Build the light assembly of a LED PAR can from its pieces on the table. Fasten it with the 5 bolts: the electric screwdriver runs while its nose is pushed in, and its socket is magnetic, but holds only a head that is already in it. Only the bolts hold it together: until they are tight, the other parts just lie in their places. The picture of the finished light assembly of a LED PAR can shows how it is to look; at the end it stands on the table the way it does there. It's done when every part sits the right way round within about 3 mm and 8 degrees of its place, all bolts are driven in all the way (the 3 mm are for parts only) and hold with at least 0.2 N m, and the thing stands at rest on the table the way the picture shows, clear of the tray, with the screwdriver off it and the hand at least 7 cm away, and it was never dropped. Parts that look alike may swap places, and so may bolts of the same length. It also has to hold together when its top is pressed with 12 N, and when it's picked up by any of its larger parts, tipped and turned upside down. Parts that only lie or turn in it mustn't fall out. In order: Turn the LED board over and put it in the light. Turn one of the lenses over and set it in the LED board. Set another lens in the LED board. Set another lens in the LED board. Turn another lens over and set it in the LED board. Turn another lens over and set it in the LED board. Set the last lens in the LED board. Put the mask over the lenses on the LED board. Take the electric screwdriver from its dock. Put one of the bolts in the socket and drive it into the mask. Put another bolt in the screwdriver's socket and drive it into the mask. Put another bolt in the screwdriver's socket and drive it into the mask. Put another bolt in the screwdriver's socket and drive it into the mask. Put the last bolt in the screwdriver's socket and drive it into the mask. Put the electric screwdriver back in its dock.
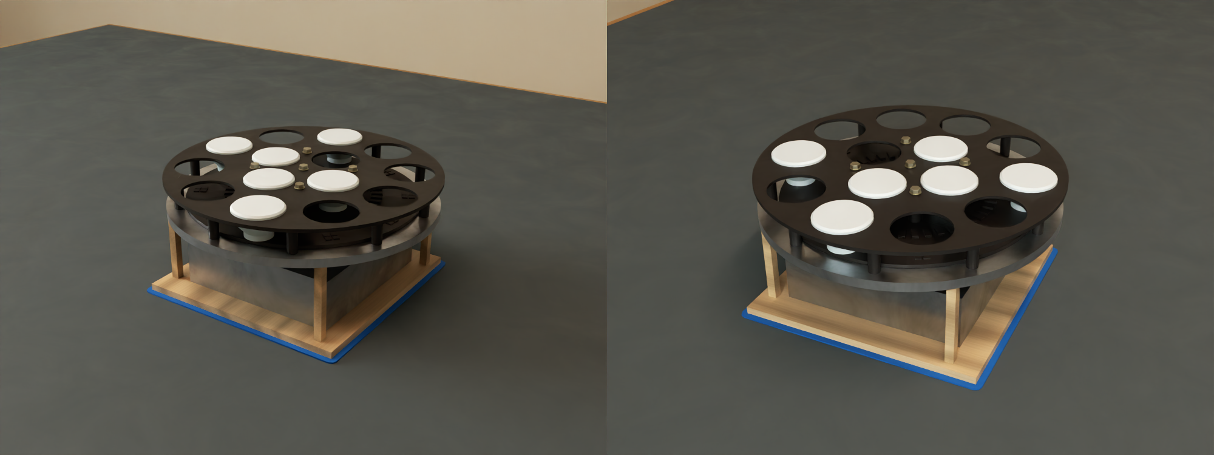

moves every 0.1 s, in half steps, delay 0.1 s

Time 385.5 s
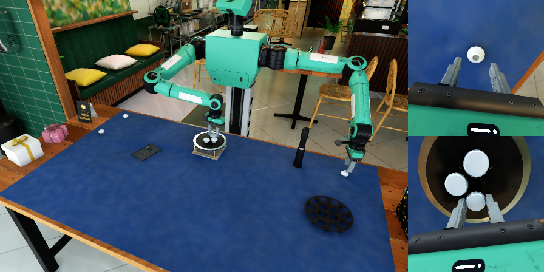C533 R511710570495600501416495554035e427639597 L681720509500600500522500597052e694615588

R499500502498516499500
R499500502498510499500
hold
hold
hold
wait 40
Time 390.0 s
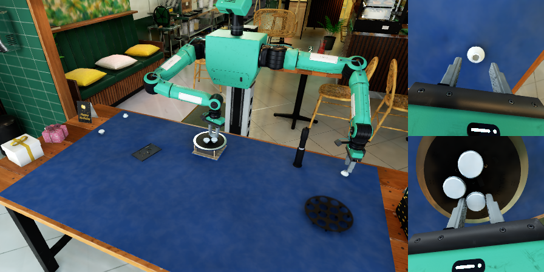C533 R511710569495600501421496561035e427640598 L681720509500600500522500597052e694615588

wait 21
R498500503500496500500
R499500504500490500500
R500500503500482500500
R500500503500476500500
R499500502500474500500
R499500502500474500500
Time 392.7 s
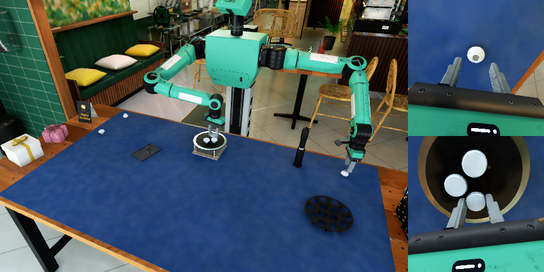C533 R511710570495600500413496549035e427639597 L681720509500600500522500597052e694615588

R499500502500478500500
R499500502500486500500
hold
hold
hold
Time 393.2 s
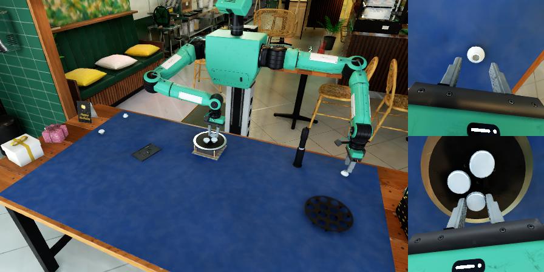C533 R511710569495600500407495537035e427638597 L681720509500600500522500597052e694615588

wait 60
R499500502498496499500
R499500502498490499500
R500500503500480500500
R500500503500476500500
R500500503500474500500e503486492
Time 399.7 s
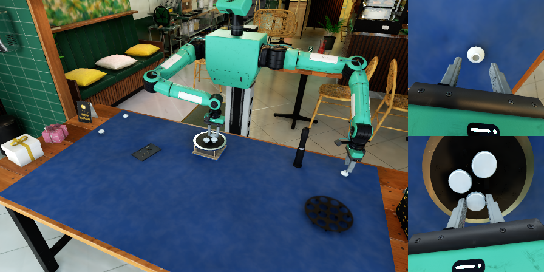C533 R511710569495600499404496528035e427637597 L681720509500600500522500597052e694615588

R498500503500474500500
R498500503500480500500
R498500503500488500500
R500500503500494500500
hold
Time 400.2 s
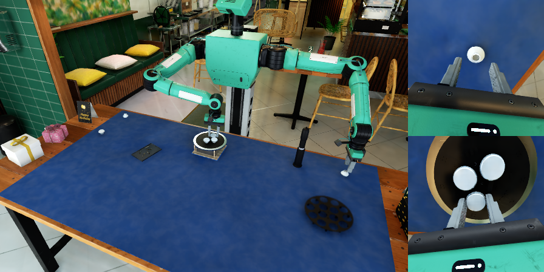C533 R511710570496600499401496511035e427635596 L681720509500600500522500597052e694616588

hold
hold
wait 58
R498500503498502499500
R498498503498506499500
R498500503500514500500
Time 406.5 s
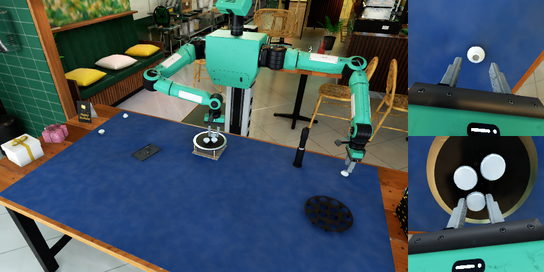C533 R511710570496600498401496513035e426635596 L681720509500600500522500597052e694616588

R499500502500522500500
R499500502500526500500
R499500502500528500500
R497498500499524502500
R497498500499516502500
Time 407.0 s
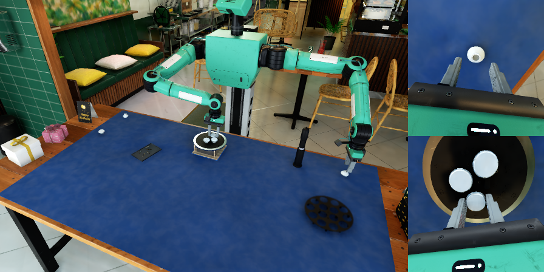C533 R511710570496600499405496532035e426637597 L681720509500600500522500597052e694616588

R499498502500508500500
hold
hold
hold
hold
hold
hold
hold
hold
hold
hold
hold
hold
R499500502
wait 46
R499498502500502500500
R499498502500504500500
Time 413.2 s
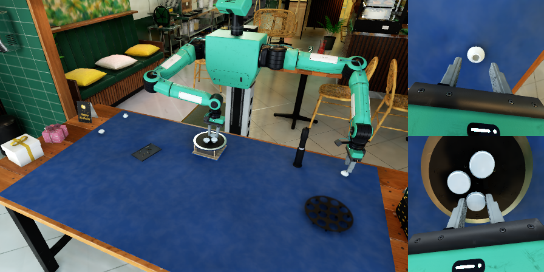C533 R511710569495600500407496537035e427638597 L681720509500600500522500597052e694616588

R500500503500508500500
R500500503500516500500
R500500503500524500500
R500500503500528500500
R500500503498526499500
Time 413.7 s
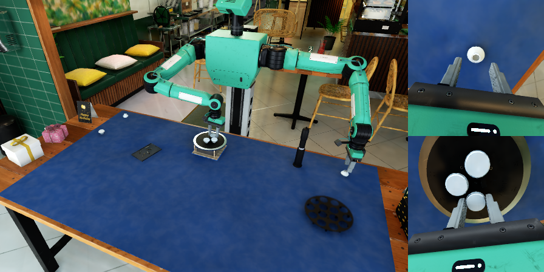C533 R511710569495600501415495552035e427639597 L681720509500600500522500597052e694616588

R500500503498520499500
R499500502500514500500
R499500502500508500500
hold
hold
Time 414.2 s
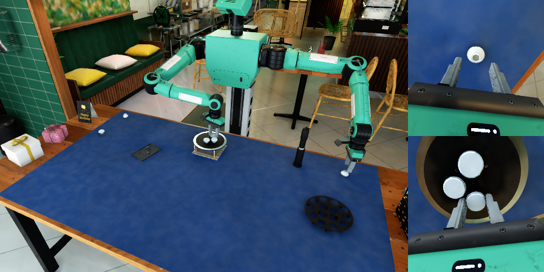C533 R511710569495600501421496561035e427641598 L681720509500600500522500597052e694616588

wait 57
R499500504500500500514
R499500504500500500506
R499498502
hold
R499498502
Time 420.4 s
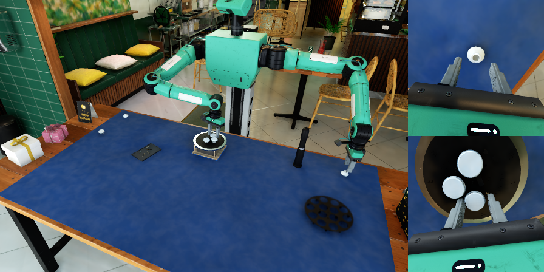C533 R511711569495600501421496561041e427641598 L681720509500600500522500597052e694616588

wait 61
R499498502500500500460
R499498502500500500460
R500498503500500500460
R500498503500500500490
R500498503500500500490
R499498502500500500490
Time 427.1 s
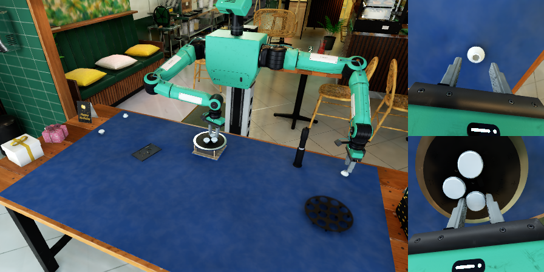C533 R511711569495600502421495561035e427641598 L681720509500600500522500597052e694616588

hold
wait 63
R500498503497500500500
hold
R500498503496500502500
R500498503492500504500
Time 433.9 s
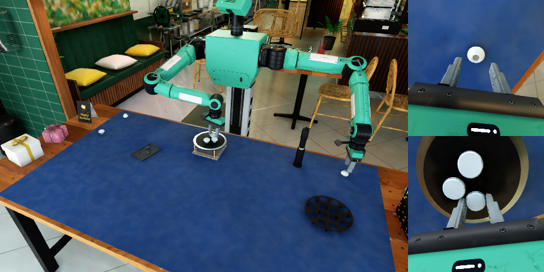C533 R512710569495600500421496561035e427641598 L681720509500600500522500597052e694616588

R500498503492500504500
R500498503493500502500
R500500503496500502500
hold
R499502502
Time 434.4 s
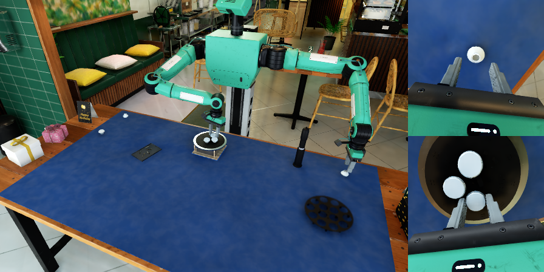C533 R512711570492600495421497561035e427640597 L681720509500600500522500597052e694616588

hold
hold
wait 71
R499500502500500500514
R499500502500500500506e502494497
hold
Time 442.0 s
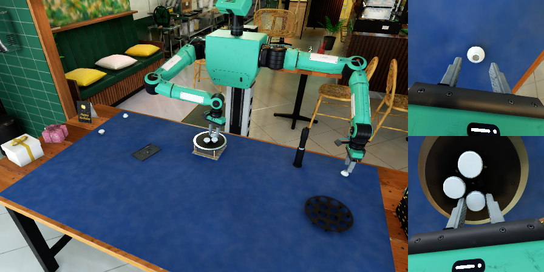C533 R512711569492600495421497562046e428640597 L681720509500600500522500597052e694615588

hold
hold
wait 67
R500498503500500500460
R500498503500500500460
R499500502498500499490
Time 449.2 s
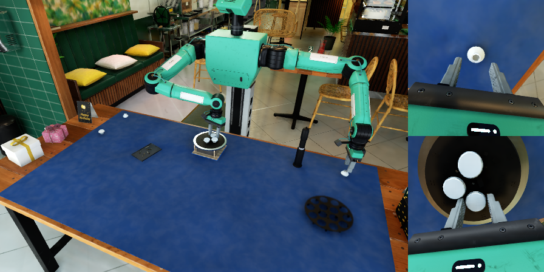C533 R512711570492600495421497561036e428640597 L681720509500600500522500597052e694615588

R498500503498500499490
R498498503500500500490
hold
hold
hold
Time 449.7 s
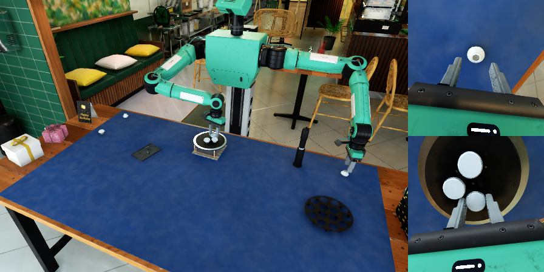C533 R512711570493600495421497561035e427640597 L681720509500600500522500597052e694615588

hold
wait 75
R500498503496500502500
R500498503495500503500
R500496503493500505500
R500496503492500507500
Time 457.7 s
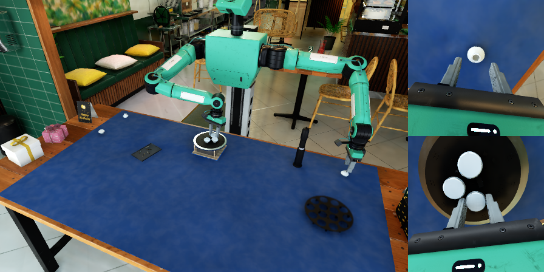C533 R512711570490599492421497562035e428639596 L681720509500600500522500597052e694615588

R500498503493500505500
R500502503496500502500
hold
R502502504
R502502504500500500500
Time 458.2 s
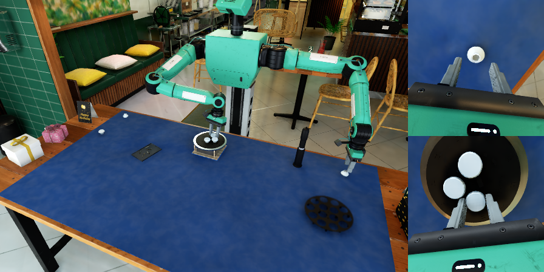C533 R512711570488599489421497562035e429639596 L681720509500600500522500597052e694615588

hold
hold
hold
hold
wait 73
R501500506500494500500
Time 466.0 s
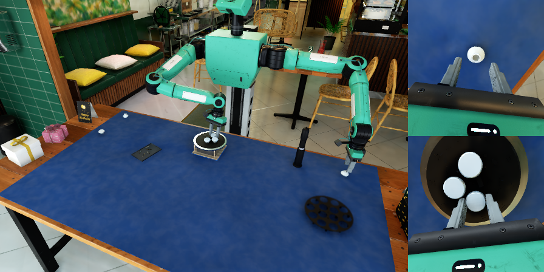C533 R512711569488599489421497562035e429639595 L681720509500600500522500597052e694615588

R501500506500488500500
R502500504501480498500
R502500504501474498500
R503500505501472498500
R502500504500472500500
